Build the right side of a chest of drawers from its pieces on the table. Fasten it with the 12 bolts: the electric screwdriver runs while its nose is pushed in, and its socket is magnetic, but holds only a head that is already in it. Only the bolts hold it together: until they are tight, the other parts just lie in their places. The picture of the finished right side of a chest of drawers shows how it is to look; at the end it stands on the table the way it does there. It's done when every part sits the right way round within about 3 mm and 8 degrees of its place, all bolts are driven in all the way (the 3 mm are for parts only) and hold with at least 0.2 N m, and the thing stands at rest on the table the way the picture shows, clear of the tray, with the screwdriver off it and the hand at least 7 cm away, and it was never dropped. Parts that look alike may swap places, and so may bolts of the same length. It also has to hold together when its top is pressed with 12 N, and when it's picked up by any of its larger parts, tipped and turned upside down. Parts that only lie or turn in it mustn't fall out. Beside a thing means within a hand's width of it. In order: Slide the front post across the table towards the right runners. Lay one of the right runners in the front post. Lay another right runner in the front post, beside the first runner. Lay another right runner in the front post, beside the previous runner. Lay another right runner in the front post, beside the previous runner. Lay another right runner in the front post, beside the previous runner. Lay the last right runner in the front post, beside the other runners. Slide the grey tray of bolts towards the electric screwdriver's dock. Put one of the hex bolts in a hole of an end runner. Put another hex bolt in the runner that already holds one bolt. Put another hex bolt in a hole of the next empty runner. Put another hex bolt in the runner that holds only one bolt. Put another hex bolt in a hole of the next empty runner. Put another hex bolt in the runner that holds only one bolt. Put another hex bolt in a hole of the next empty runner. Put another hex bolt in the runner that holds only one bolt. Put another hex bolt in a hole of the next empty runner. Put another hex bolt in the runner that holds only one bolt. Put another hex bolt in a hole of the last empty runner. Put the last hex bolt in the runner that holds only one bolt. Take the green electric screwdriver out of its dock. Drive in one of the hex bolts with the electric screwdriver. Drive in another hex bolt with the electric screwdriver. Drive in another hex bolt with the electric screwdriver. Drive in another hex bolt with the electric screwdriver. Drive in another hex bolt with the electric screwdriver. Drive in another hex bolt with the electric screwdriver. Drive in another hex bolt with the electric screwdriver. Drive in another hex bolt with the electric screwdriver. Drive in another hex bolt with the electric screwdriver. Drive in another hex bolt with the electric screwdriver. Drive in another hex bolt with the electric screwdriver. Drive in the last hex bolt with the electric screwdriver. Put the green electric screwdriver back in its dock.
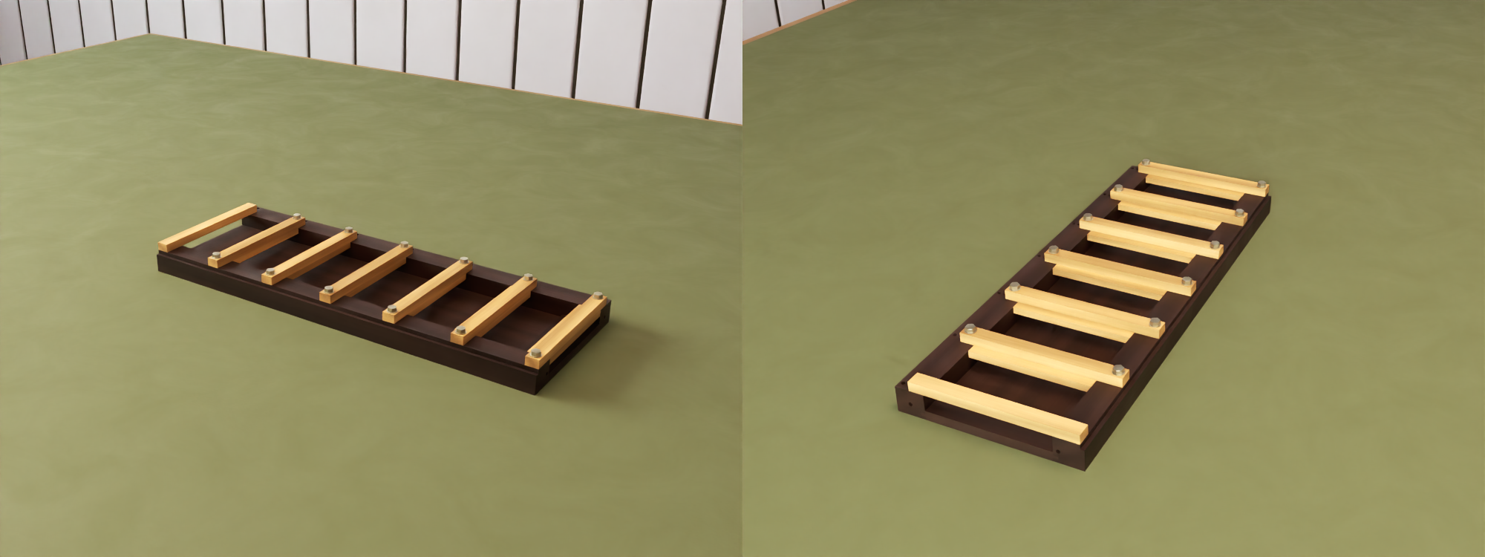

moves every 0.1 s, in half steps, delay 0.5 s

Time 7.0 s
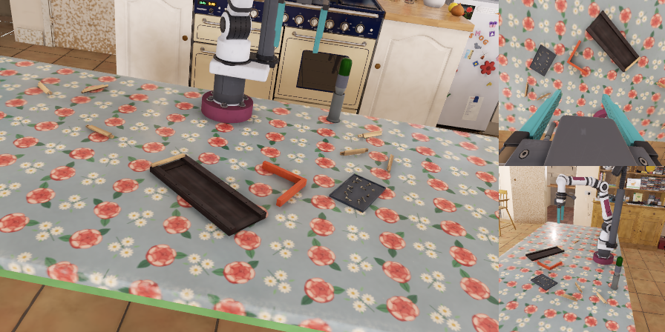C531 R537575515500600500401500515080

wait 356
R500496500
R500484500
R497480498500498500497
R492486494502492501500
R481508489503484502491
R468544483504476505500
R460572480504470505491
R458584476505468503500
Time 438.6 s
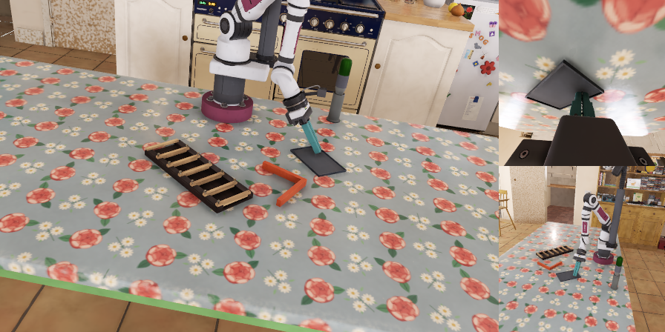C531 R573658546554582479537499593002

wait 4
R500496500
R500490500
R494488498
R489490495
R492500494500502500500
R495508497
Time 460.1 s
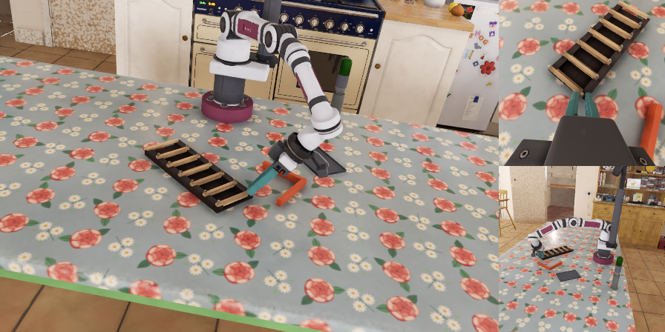C531 R519653480446583511524503597012

R568468534524452490506
R577472543528446487500
R580474549528444487506
R578474553525442488500
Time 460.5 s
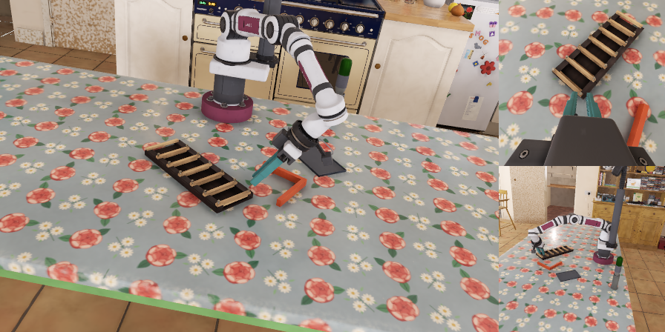C531 R523644481446584510517500599019

R576474556525442488506
R575474561526442486500
R573478564523442487506
R569480566523440487500
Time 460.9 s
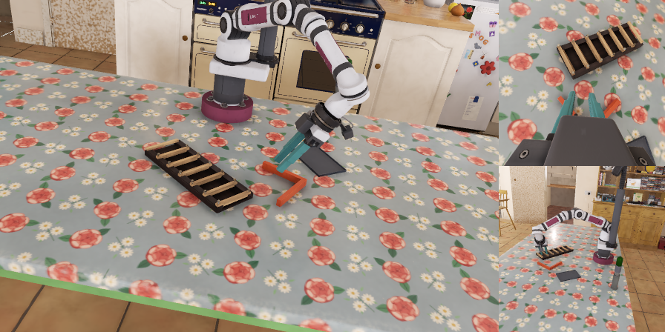C531 R539637490450587504476482595031

R563480567523440487506
R560476572521438487500
R559474574521438487506
R555472576520438489500
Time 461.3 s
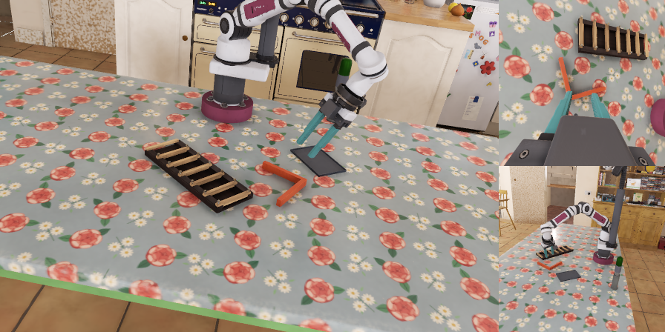C531 R555632503457590498436471571043

R553470579518438488507
R550472583518436488500
R545474586518436488503
R541474589516436487500
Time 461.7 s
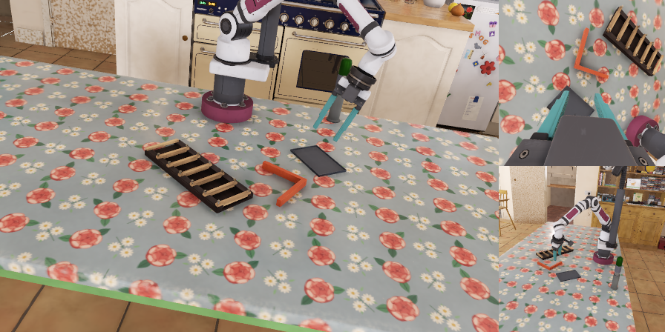C531 R569626518467594494409470528055

R536474590515434486500
R531474589512434486500
R530474591510434485500
R520478574508448488500
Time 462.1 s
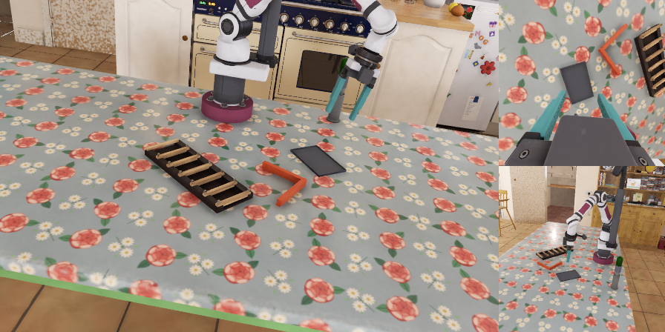C531 R579620536478597492405477478065

R507488536506474495500
R502498508
hold
hold
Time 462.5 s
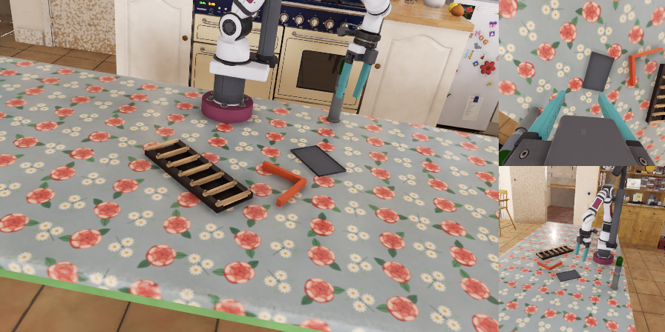C531 R587614556493599492427489433065

hold
hold
hold
hold
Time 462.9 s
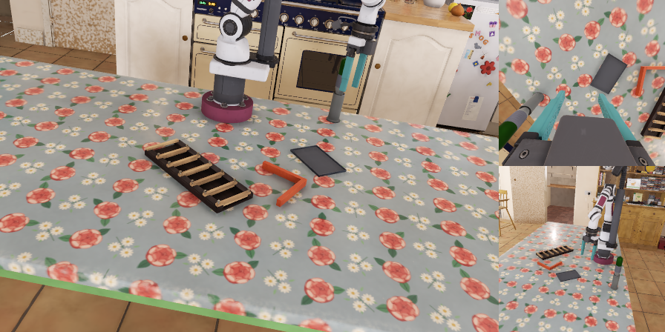C531 R588613561496600494435493425065

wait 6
R502500501
R501500503
hold
hold
hold
hold
hold
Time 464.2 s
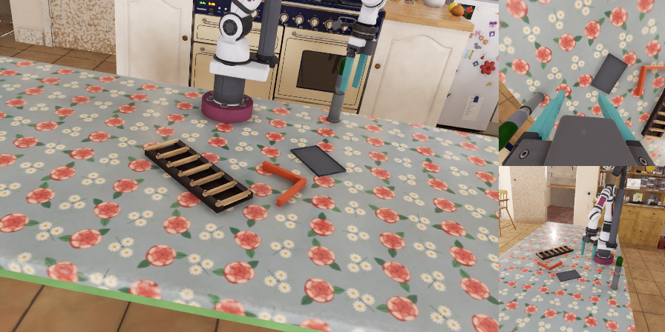C531 R588613561496600494435493425065

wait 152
R507498500498508499500
R516498498498518499500
R529496496499532497500
R541494494499548494500
R549492495499560494500
R554490498499566494500
R554492510499568494500
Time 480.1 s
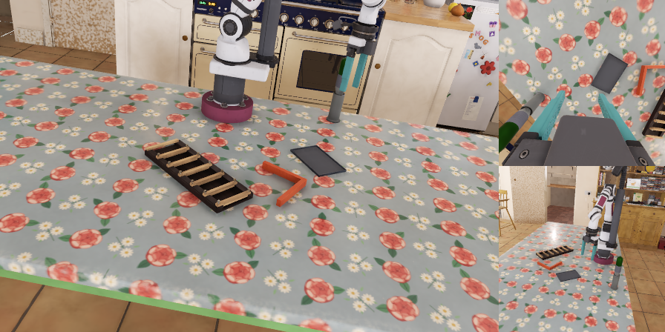C531 R589613561496600494431493428065

R549496524499570494500
R543498536499570497500
R540500549501570498500
R537500556500570500500
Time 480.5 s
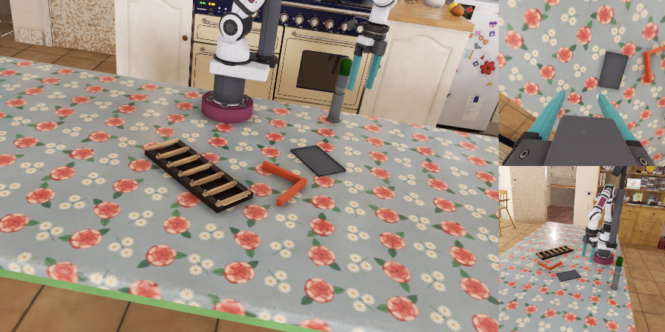C531 R598611560496600495409495459065

R533498559500568500500
R523498562499568502500
R512498564498568503500
R500498568497568505500
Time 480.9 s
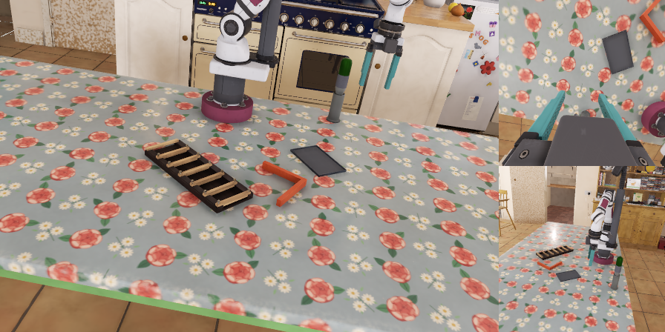C531 R608610566496600496401496512065

R492496569497568508500
R487494573496568509500
R483494575493568510500
R481494571493564510500
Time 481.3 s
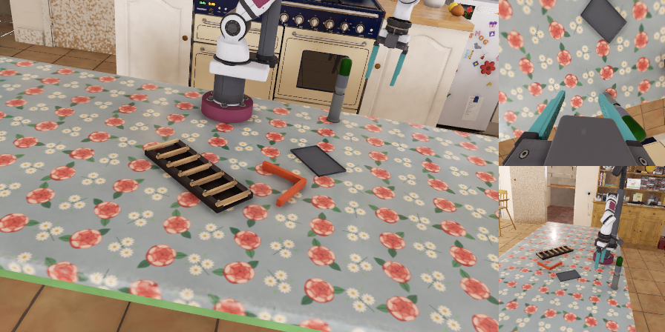C531 R614610580493600498420495560065

R482494565493556510500
R486494549494542508500
R491498530497528505500
R497500515499514502500
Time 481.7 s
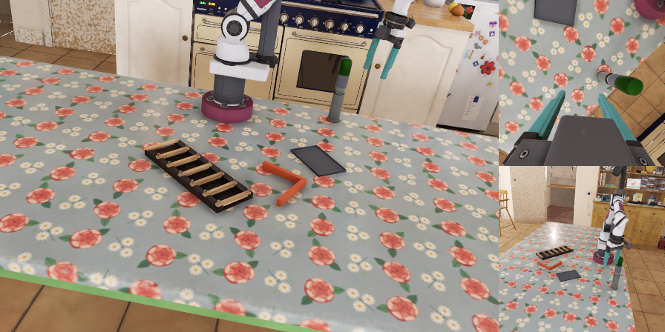C531 R612609596486599499461495592065

R499500504
hold
hold
hold
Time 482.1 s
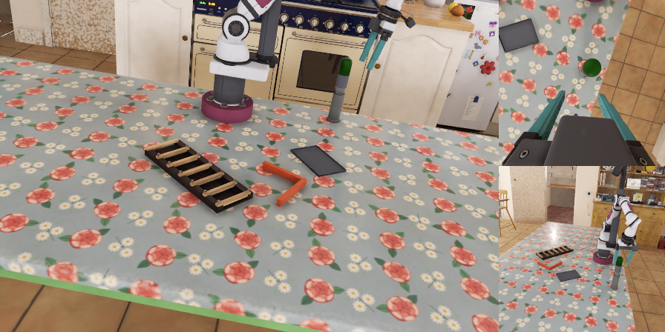C531 R609608608480598500499500600065

hold
hold
hold
hold
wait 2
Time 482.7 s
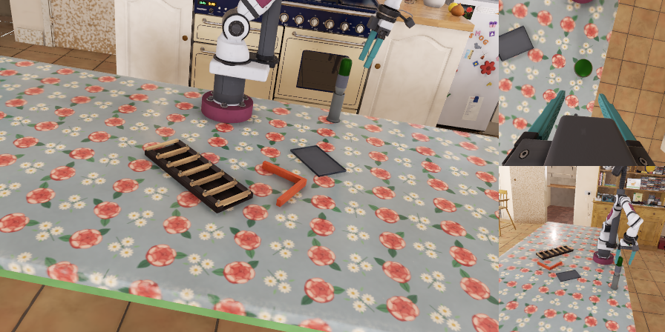C531 R609608610480598501502500600065

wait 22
R497504501
R491510499
R484518499
R478526500499500502494
R473538501
R467546499502500501488
R464550500
R466550501500500500496
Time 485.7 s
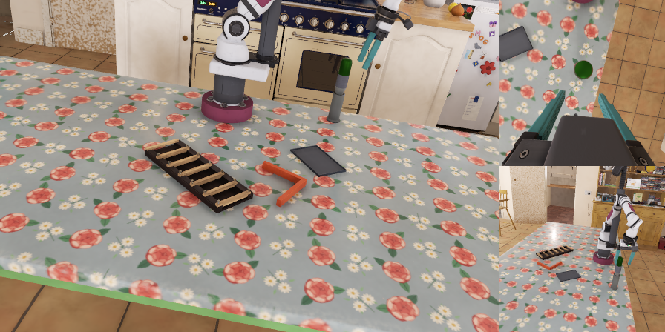C531 R607610609480598501502500600065

R470546501
R473540501
R480532501
R487524501
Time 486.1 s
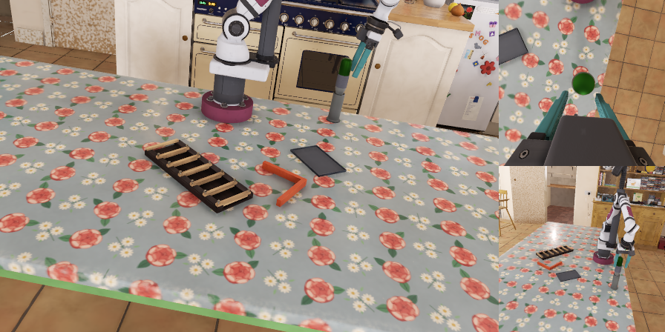C531 R600620609479598501502499600053

R491516499
R496510499500500500460
R497504501500500500460
R499502502500500500460
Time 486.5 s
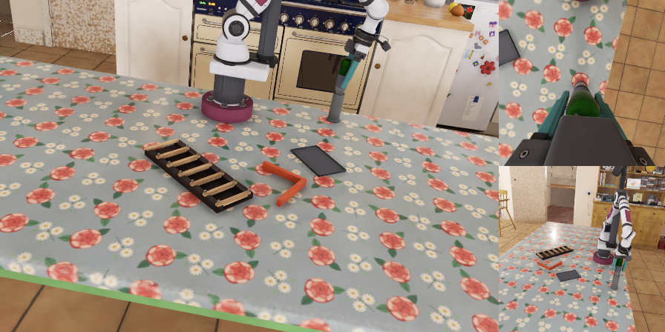C531 R594629610479598501502499600049

R499500502500500500463
hold
hold
hold
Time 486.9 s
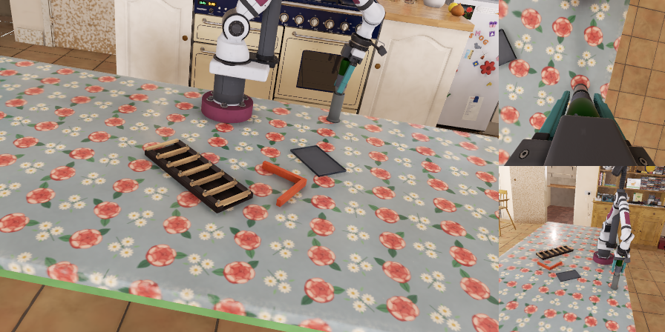C531 R593632609479598501502500600037

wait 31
R499498502
R499494502
R501486503
R503472499
R506456499499500504500
R509442501499500509500
R512434503500500510500
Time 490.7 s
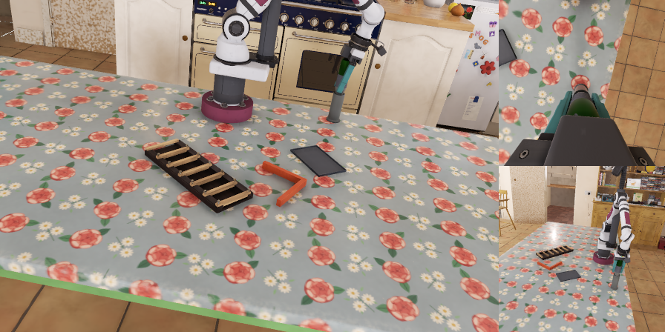C531 R593632610479598500502500600037

R513428502500500510500
R513426499500500510500
R511428498499500509500
R512436493501498506500
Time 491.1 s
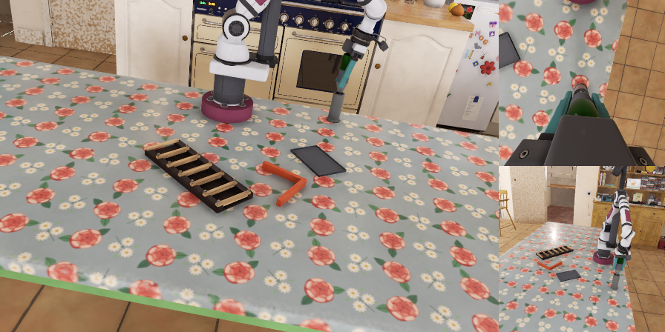C531 R593625610477597500502500600037

R510452475503494502500
R508468452506490499500
R509488426509484494500
R508502406511480491500
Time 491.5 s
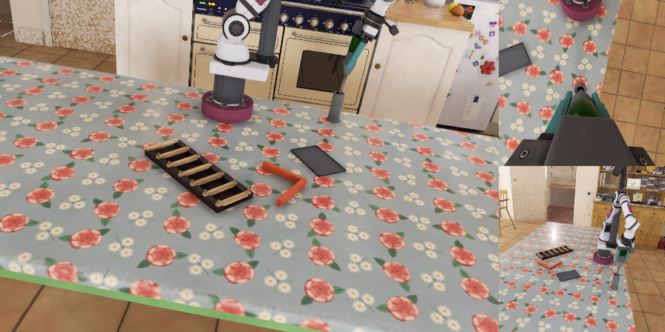C531 R596609610470595501502500600037

R503508396511478491500
R499510391510478490500
R496512391508478488500
R491514392506476487500
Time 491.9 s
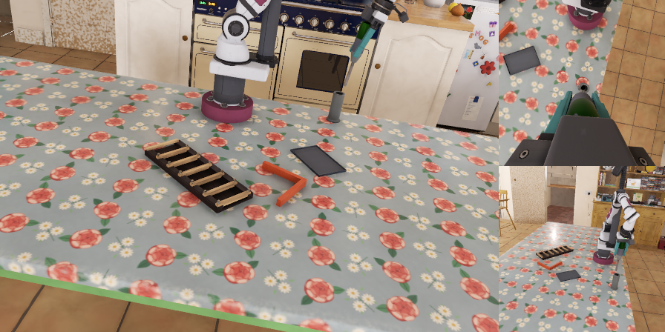C531 R598599602470595502496496600037

R486514396503476488500
R484512399502478489500
R480510402502478489500
R475508401501478488500
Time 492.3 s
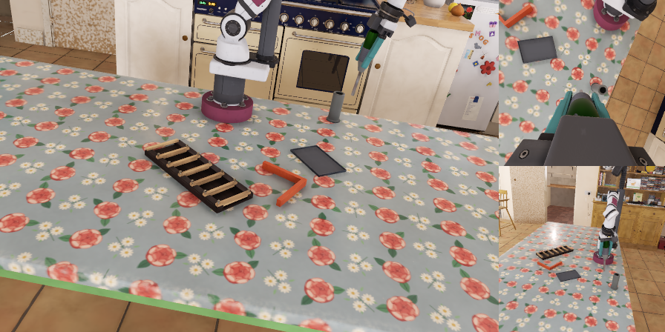C531 R599602579476597507480488597037

R467510403501478488500
R460510405500478490500
R455508409497478491500
R453506413497478491500
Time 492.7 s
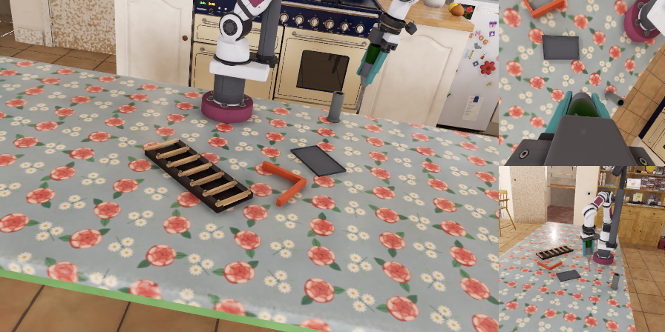C531 R595605556483598509462486591037

R451508416496478492500
R448512416495478494500
R442512417495478494500
R437510418493478493500
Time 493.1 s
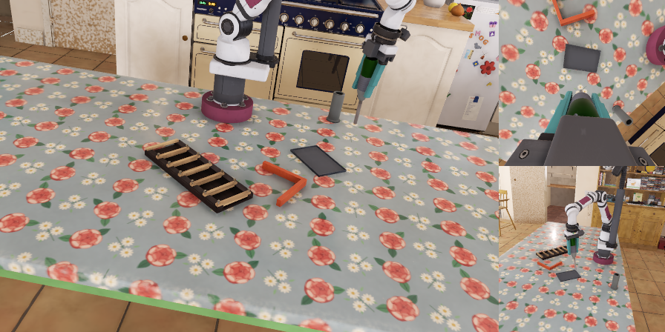C531 R588607535490599508446488584037

R434508423492478494500
R432508430492478497500
R430506433492478497500
R429504437492478497500
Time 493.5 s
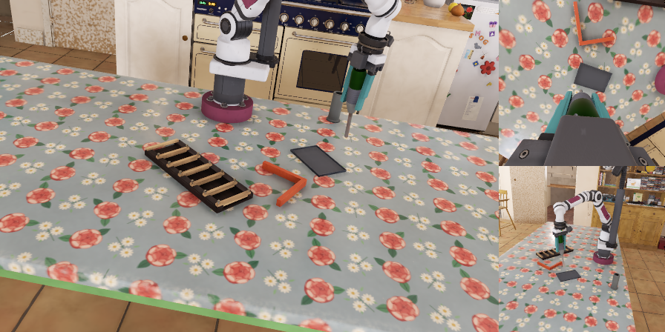C531 R576610517495600505433493574037

R426506442491478499500
R422510447491480499500
R422510452491480499500
R422508454492480502500
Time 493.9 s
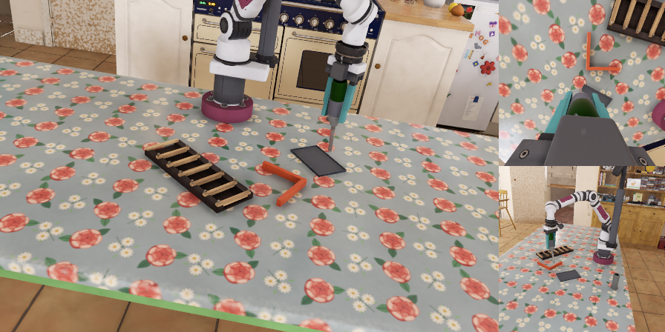C531 R562612500499600500421500561037

R421508456491480503500
R419508459491480503500
R415508464492480504500
R415506469492480504500
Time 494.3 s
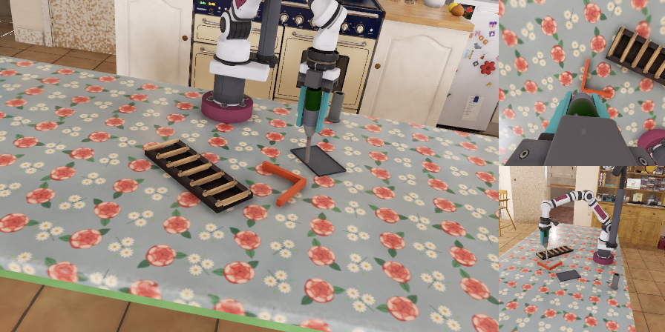C531 R545614488502600494412504548037

R414504473492480504500
R414504478493482507500
R413506482493482507500
R414508485493482507500
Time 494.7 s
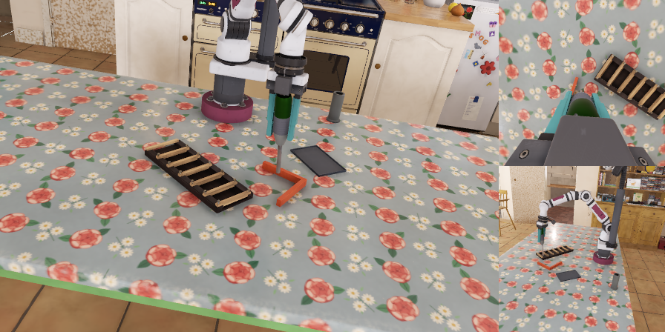C531 R527617478502599489406506533037

R425510490496486507500
R443514495497490505500
R468514498498494503500
R488512499
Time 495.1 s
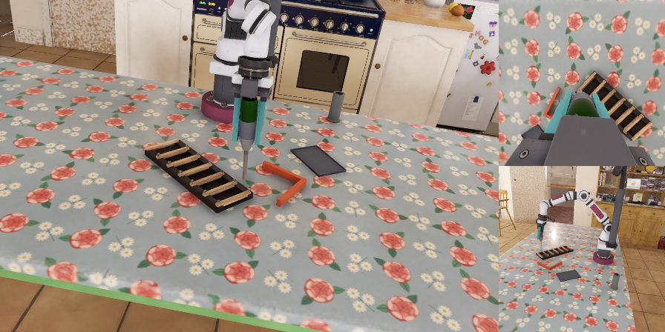C531 R508618473501599484402503518037

R497506501499500502500
hold
hold
hold
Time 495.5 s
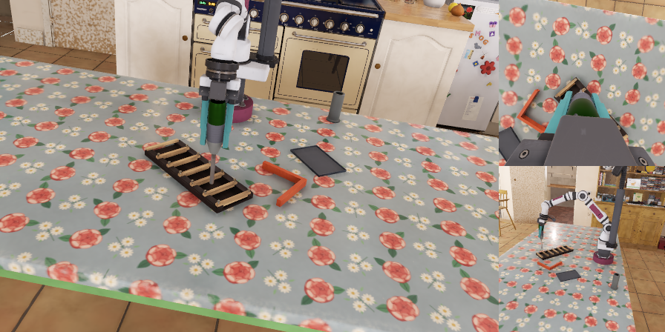C531 R493621471499598481400501508037

hold
hold
hold
hold
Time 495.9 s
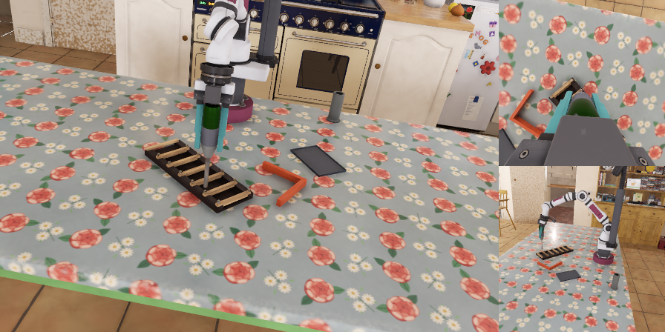C531 R493623471498598480400500508037

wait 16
R501500503
R499504504
R499506504
R501508503
R502506501
R500504500
R498502499
R498502499
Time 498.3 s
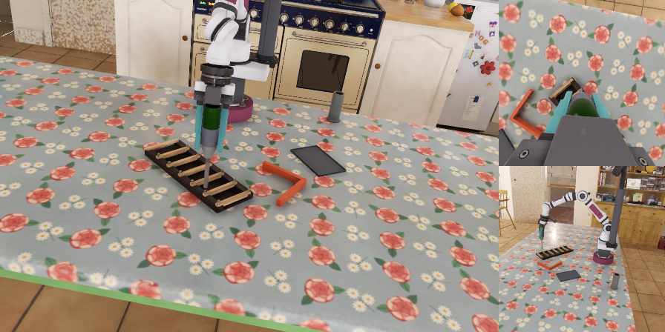C531 R493624471498598480400500508037

R500502500
R502502501
hold
R500502500
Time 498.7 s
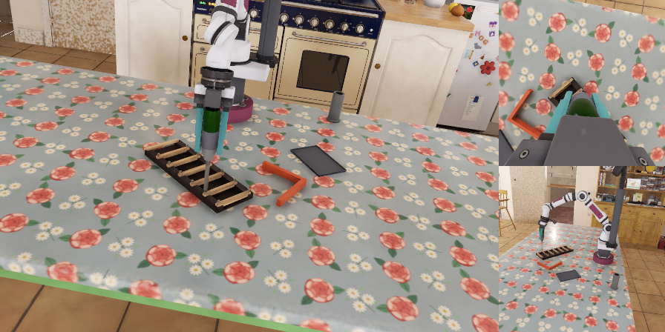C531 R493626471498598480400500508037

R500502500
hold
R500502500
R500504500
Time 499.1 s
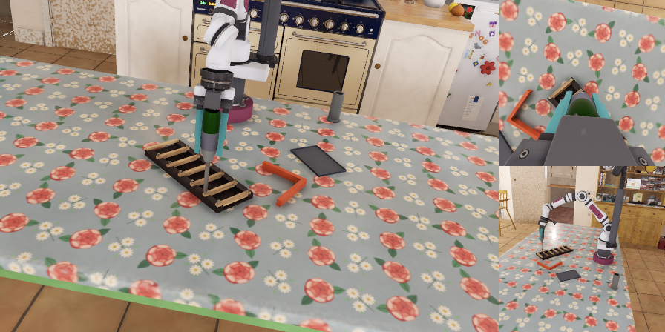C531 R493626471498598480400500508037

hold
R500504500
hold
R500506500
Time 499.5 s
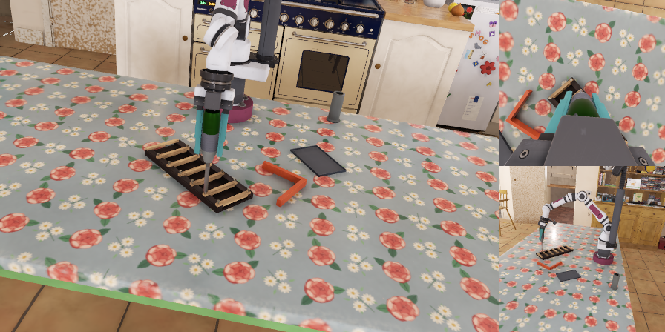C531 R493627471498598480400500508037

hold
R500506500
hold
hold
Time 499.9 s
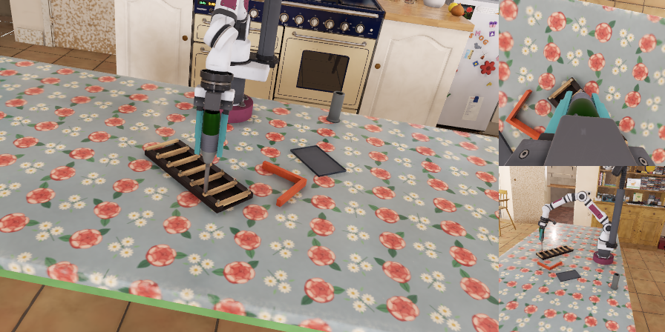C531 R493627471498598480400500508037

hold
hold
hold
hold
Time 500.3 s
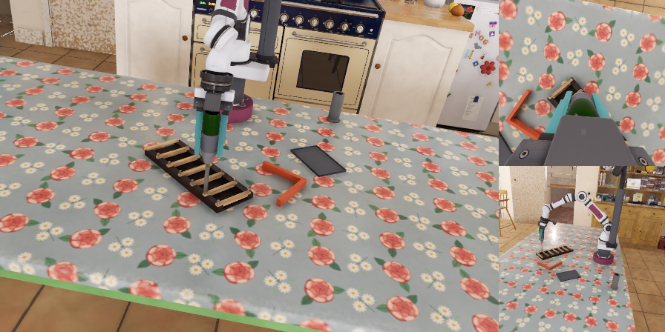C531 R493627471498598481400500508037

hold
hold
hold
hold
